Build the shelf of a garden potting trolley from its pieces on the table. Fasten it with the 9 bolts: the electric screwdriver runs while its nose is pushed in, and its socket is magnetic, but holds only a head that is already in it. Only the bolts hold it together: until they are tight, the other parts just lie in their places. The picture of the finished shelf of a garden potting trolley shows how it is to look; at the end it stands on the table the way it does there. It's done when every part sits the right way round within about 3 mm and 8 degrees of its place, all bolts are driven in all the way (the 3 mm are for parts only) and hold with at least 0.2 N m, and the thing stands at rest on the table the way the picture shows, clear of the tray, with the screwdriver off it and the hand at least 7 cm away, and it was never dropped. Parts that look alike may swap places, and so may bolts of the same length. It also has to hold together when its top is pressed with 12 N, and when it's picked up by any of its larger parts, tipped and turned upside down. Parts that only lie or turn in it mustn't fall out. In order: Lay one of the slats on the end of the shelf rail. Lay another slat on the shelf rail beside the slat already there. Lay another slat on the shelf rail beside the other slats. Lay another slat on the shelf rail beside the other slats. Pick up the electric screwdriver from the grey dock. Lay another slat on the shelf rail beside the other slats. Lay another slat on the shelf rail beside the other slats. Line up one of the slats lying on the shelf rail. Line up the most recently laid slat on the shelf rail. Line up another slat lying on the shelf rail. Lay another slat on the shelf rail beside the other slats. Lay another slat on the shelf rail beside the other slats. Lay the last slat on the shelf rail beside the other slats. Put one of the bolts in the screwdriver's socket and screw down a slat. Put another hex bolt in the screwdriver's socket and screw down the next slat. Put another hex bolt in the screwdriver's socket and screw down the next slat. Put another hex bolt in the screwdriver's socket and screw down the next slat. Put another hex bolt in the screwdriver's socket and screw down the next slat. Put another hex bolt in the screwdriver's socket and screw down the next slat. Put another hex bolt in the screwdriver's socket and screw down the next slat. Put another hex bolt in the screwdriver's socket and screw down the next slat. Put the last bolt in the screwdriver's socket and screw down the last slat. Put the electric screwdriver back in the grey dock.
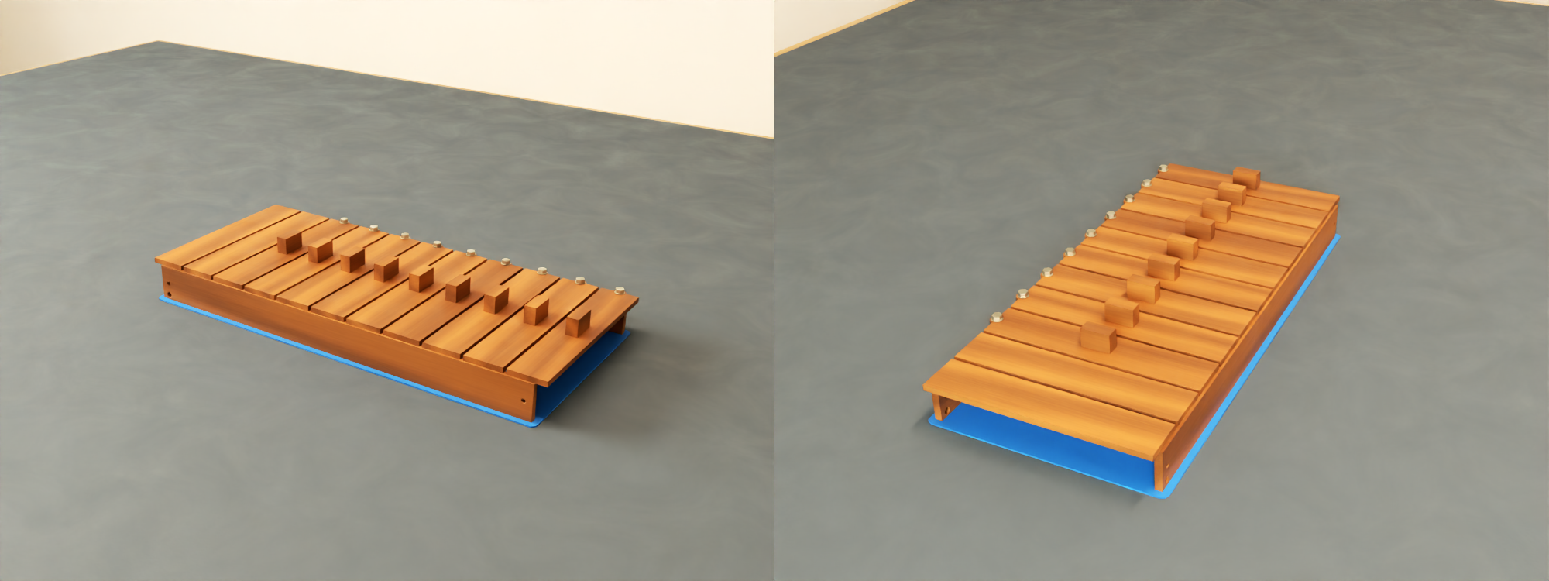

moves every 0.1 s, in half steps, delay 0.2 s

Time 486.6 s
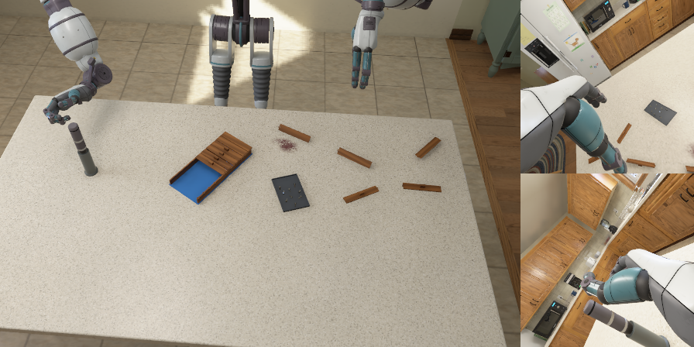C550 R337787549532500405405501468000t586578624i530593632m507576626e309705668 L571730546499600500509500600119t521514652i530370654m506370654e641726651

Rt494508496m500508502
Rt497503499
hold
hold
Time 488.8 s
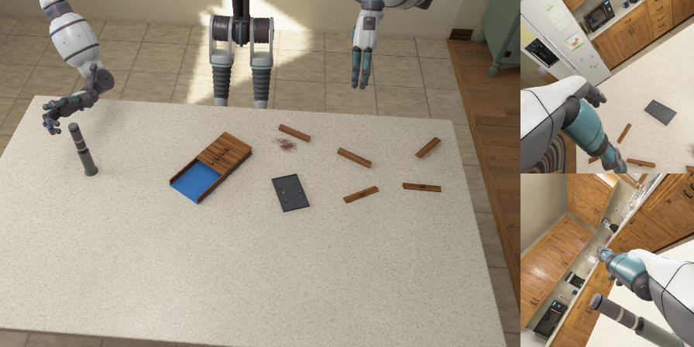C550 R341787539532500405405501468000t584617598i533600630m507605638e310708661 L571730546499600500509500600119t521514652i530370654m506370654e641726651

R525500460e513508459
R525500468
R526500476
R525498482
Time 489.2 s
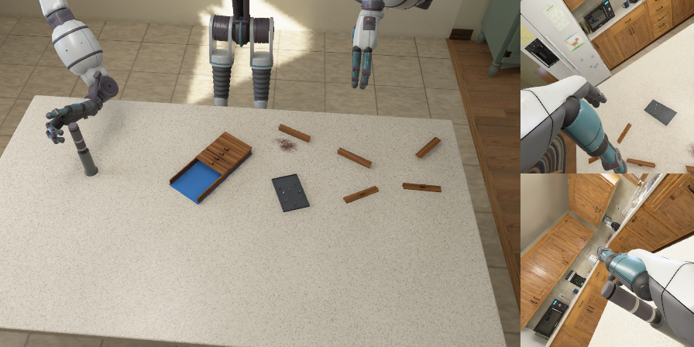C550 R347786529532500405405501468000t584617598i533600630m507605638e313710652 L571730547499600500509500600119t521514652i530370654m506370654e641726651

R521502486
R517502489
R517500491
R515500491
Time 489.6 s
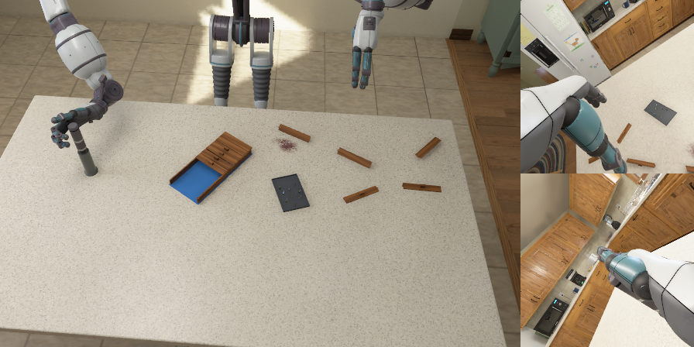C550 R352787525532500405405501468000t584617598i533600630m507605638e315712647 L571730547499600500509500600119t521514652i530370654m506370654e641726651

R513500493
R513500493i500497498m500496498
R511500493i499486492m500484492
R508500495i500498499m500483491
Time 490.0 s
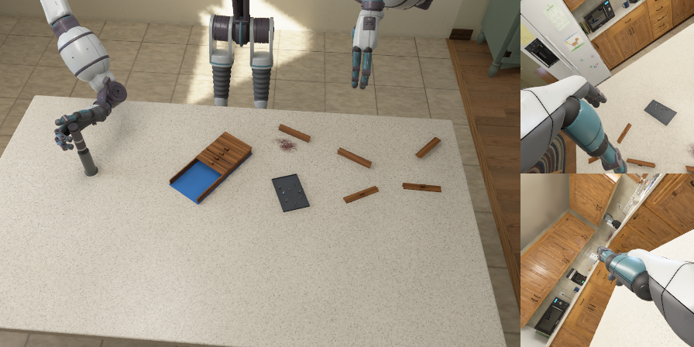C550 R356787523532500405405501468000t584617598i533600630m507605638e316713645 L571730546499600500509500600119t521514652i530370654m506370654e641726651

R504500498i500504502m500484490
Rm500486488
R500500498t499501500i500494496m500497497
Rt497502500i500492495m500497497
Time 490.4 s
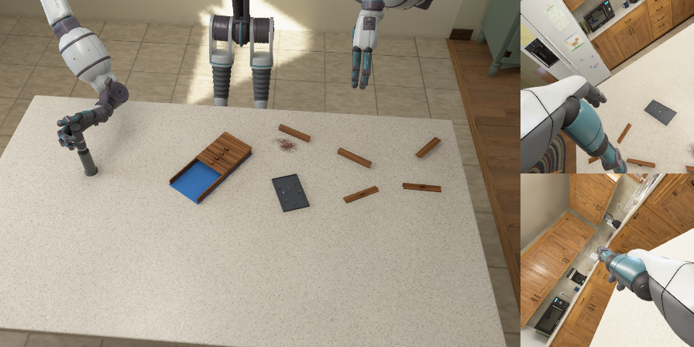C550 R357787522532500405405501468000t584617598i533596628m507587628e317713644 L571730546499600500509500600119t521514652i530370654m506370654e641726651

Rt495502499i500492495m500496496
Rt495502499i500493496m500495496
Rt495502499i499493496m500495495
Rt494503499i499493496m500496495
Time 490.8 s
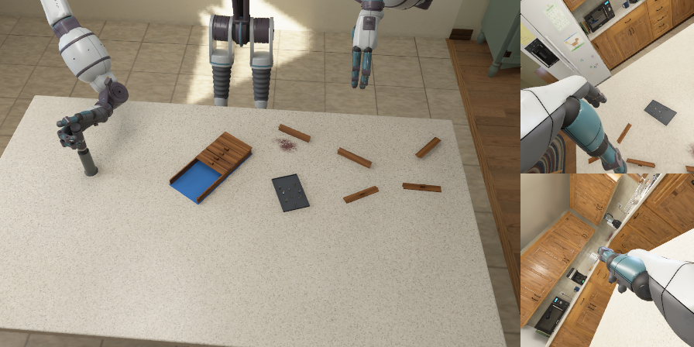C550 R357787521532500405405501468000t581619598i533590624m507580621e317713644 L571730547499600500509500600119t521514652i530370654m506370654e641726651

Ri500495497
R502500498t496502499i500496497m500497497
Ri500496497m500497497
Rt498500500m500497497
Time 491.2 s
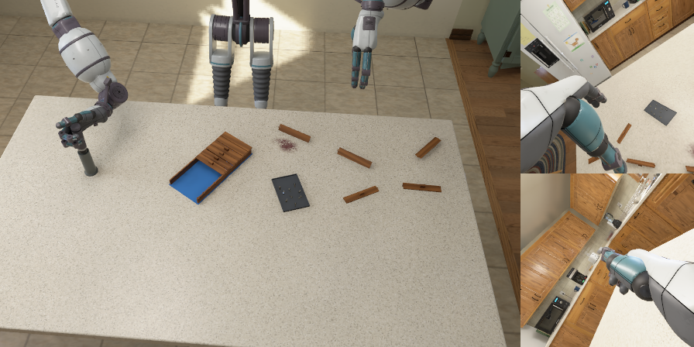C550 R357787521532500405405501468000t574622597i532582619m507574614e317713644 L571730546499600500509500600119t521514652i530370654m506370654e641726651

Ri500497497m500497497
Rt499500500i500497497m501498497
Ri500497497m501498497
Ri500497497m500498497
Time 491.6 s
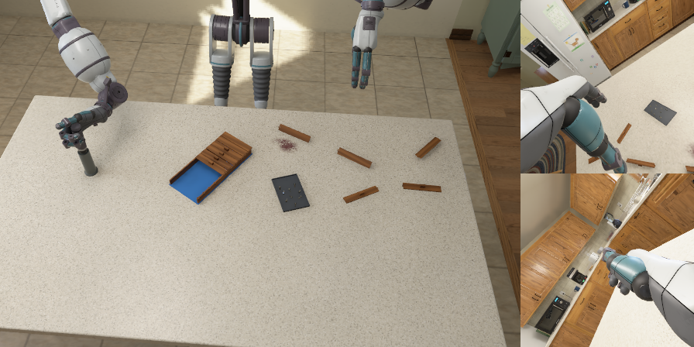C550 R357786521532500405405500468000t571623596i532578616m506571611e317713644 L571730547499600500509500600119t521514652i530370654m506370654e641726651

Ri500497497m500498497
Ri499497497m500498496
R502500498i500497497
Ri500497497m500498496
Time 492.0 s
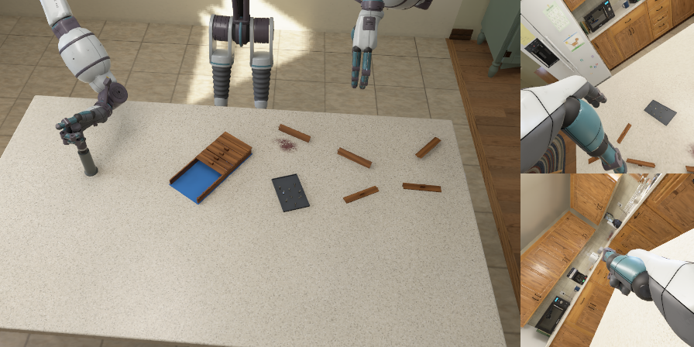C550 R357787521532500405405501468000t571623596i532575612m507569607e317713644 L571730546499600500509500600119t521514652i530370654m506370654e641726651

Ri500498497m500498496
Ri500498497
Ri500498497m500499497
Ri500498497m500499497
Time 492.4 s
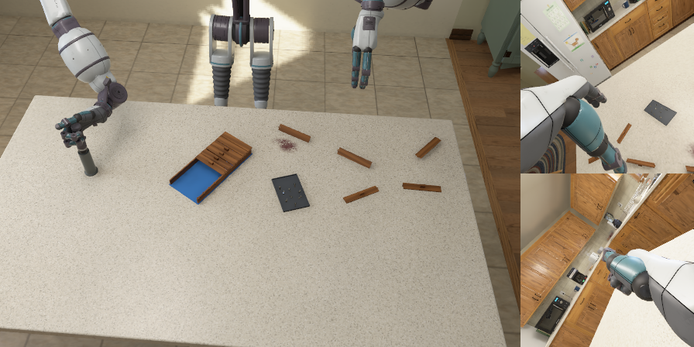C550 R357787521532500405405500468000t571623596i532571608m507567603e317713644 L571730547499600500509500600119t521514652i530370654m506370654e641726651

Ri500498497m500499497
Ri500498497m500499497
R502500500i500498497m500499497
Ri500498497m500499497
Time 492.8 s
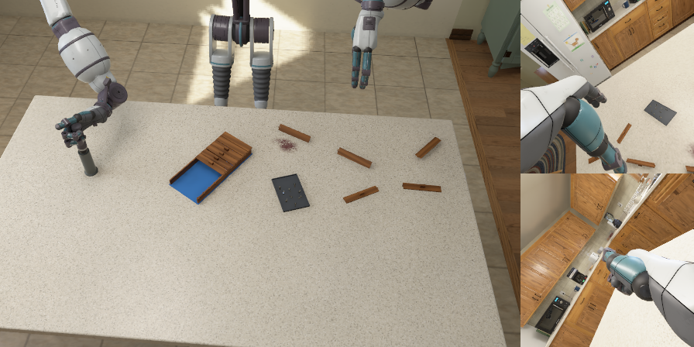C550 R357786521532500405405500468000t571623596i532569604m507566600e317713644 L571730546499600500509500600119t521514652i530370654m506370654e641726651

R502500500i500498497m500499497
Ri500498497m500499497
Ri500498497m500499497
Ri500498497m500499497
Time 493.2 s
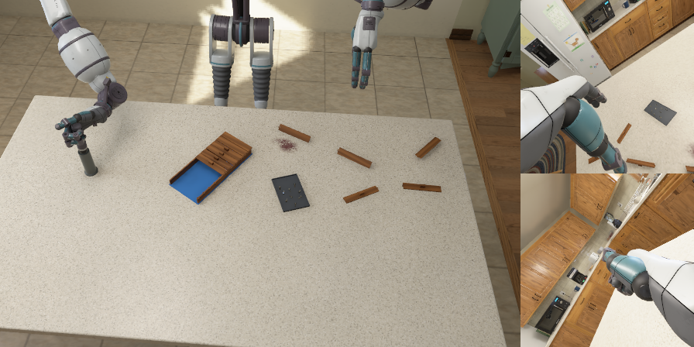C550 R356786521532500405405500468000t571623596i532567601m507565598e317713644 L571730546499600500509500600119t521514652i530370654m506370654e641726651

R502500498i500499497m500499497
Ri500499497m500499497
Rt501500500i500499497m500499497
Rt504499501i500499497m500499497
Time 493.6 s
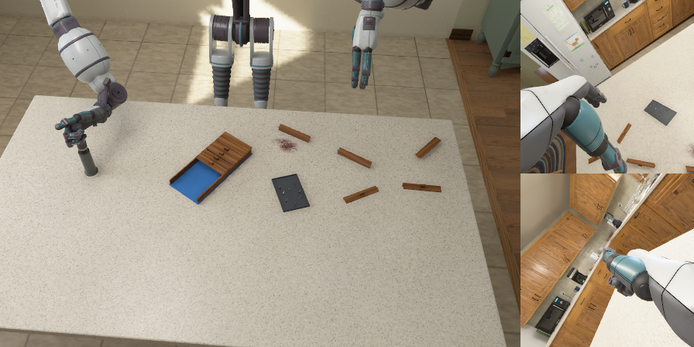C550 R356786521532500405405501468000t571623596i532564599m507563596e317713644 L571730546499600500509500600119t521514652i530370654m506370654e641726651

Rt508497501i500499497m500499496
Rt509496502i500499497
Rt508496501i500499497
Ri500499497m500499496
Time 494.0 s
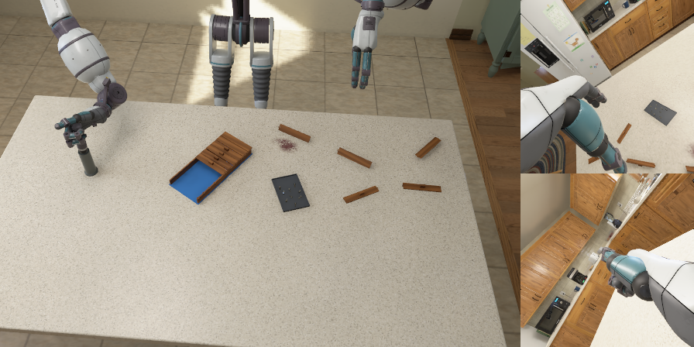C550 R356786520532500405405501468000t576621597i532563597m507561595e317713644 L571730546499600500509500600119t521514652i530370654m506370654e641726651

Ri500499497
Ri500499497
Ri500499497m500499496
Ri500499497
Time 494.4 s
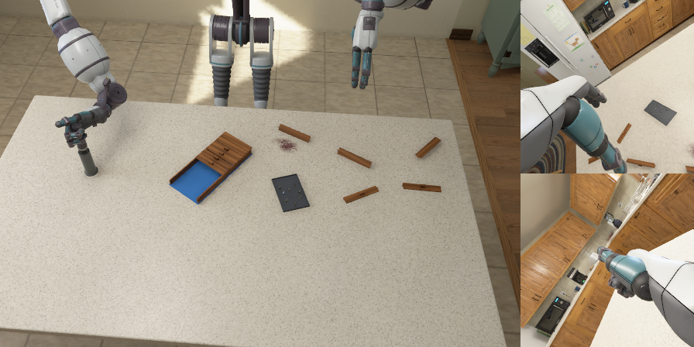C550 R356786520532500405405501468000t584617598i532561596m507560593e317713644 L571730546499600500509500600119t521514652i530370654m506370654e641726651

Ri500499497
R502496502i500499497
R504488502i500499497m500500496
R502474500i500499497
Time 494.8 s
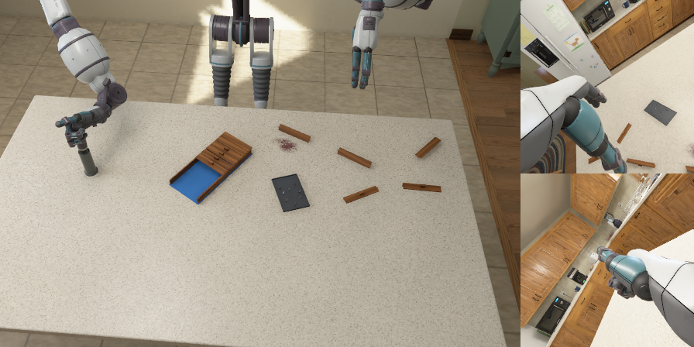C550 R356786520532500405405500468000t584617598i532560594m507559592e317713644 L571730546499600500509500600119t521514652i530370654m506370654e641726651

R502458500i500499497m500500496
R502444502i500499497m500500496e489470517
R500436502i500499496
R500430498m500500496
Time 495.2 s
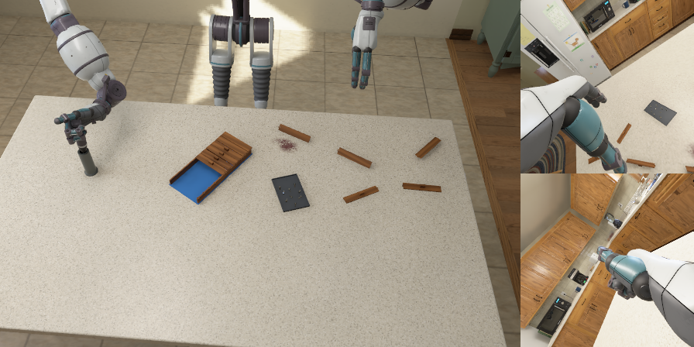C550 R357781520532499405405501468000t584617598i532558593m507557590e316711645 L571730546499600500509500600119t521514652i530370654m506370654e641726651

R498434500502500502500
R500428500i500499496m500500496
R500430500
R500440500m500500496
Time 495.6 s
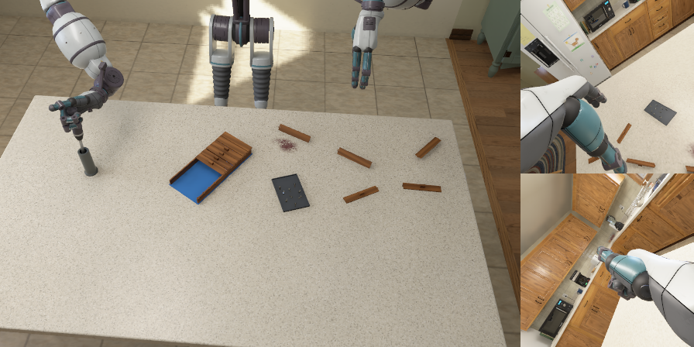C550 R357767520532500405405501468000t584617598i532557592m507556590e313705651 L571730546499600500509500600119t521514652i530370654m506370654e641726651

R500450500
R498466502m500500496
R500480500e496488504
R500490500t499501500
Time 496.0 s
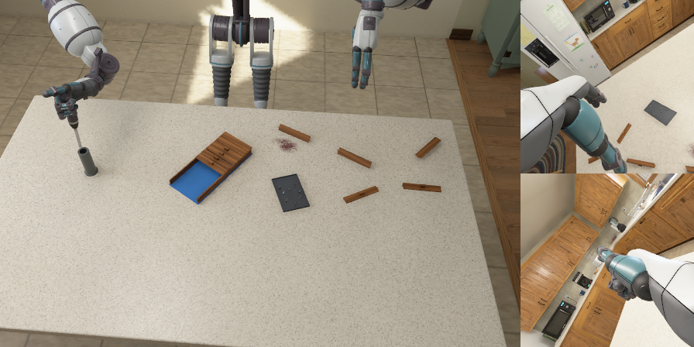C550 R357754520531500405405501469000t584617598i532556592m507556589e310700657 L571730547499600500509500600119t521514652i530370654m506370654e641726651

hold
hold
R500500500
R500500500502500502500
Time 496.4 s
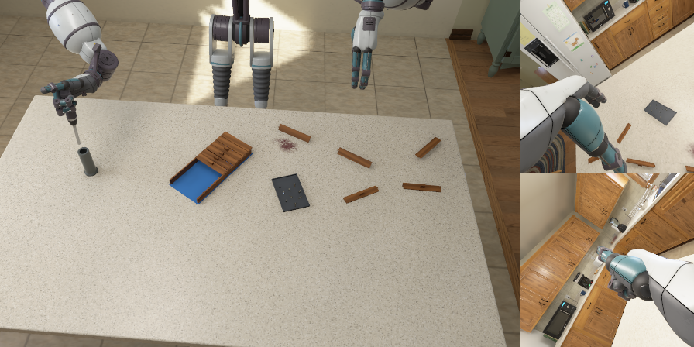C550 R357751520532500405405501468000t585617598i531556592m507555589e310699658 L571730546499600500509500600119t521514652i530370654m506370654e641726651

hold
hold
hold
hold
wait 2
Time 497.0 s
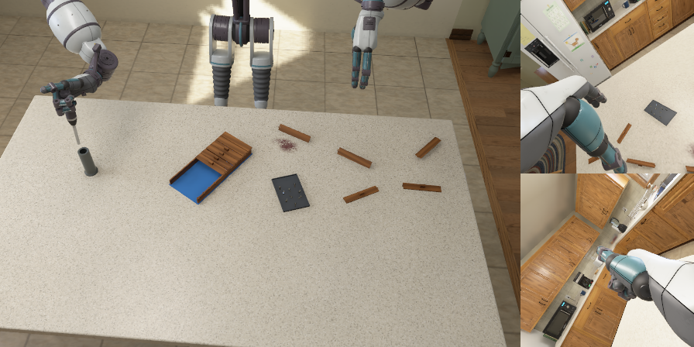C550 R357751520532500405405500468000t585617598i531556592m507555589e310699658 L571730546499600500509500600119t521514652i530370654m506370654e641726651

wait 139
Li498500500m500510500
Li496500500m500537493
Li493500499m501564468
Li494500499m502560450
Lm503535449
hold
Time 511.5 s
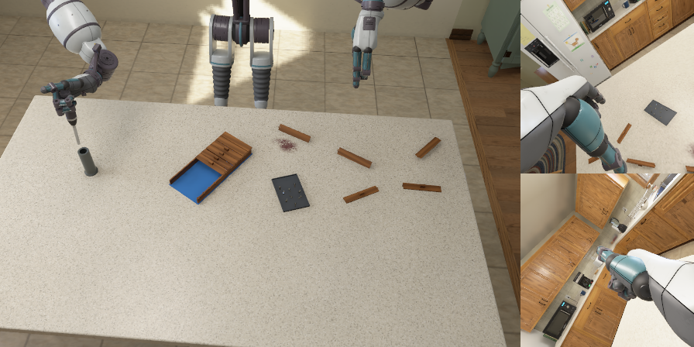C550 R357751520532500405405500468000t585617598i531556592m507555589e310699658 L571730546499600500509500600096t521514652i524371653m506424635e641726651

hold
Lm500501496
hold
Lm500500499
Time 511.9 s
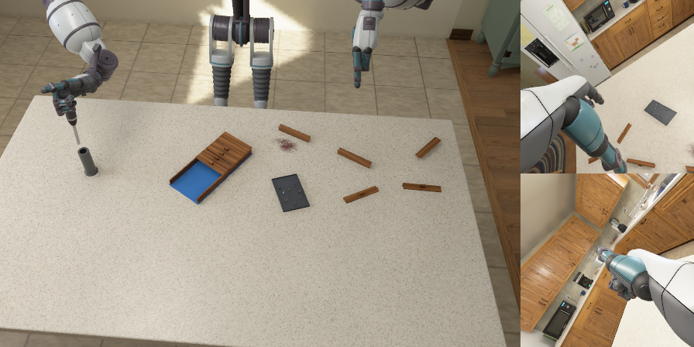C550 R357751520532500405405500468000t585617598i531556592m507555589e310699658 L571730546499600500509500600085t521514652i522371653m508446593e641726651

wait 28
Li499502501
L502504500500498500500t500496501i499511502
L502512502500496500500t500493501i500514502
L506526503500492500500t500490501i500515501
L510540503500486500500t500490501i500511500
L512558505500480500500t500490500i500510500
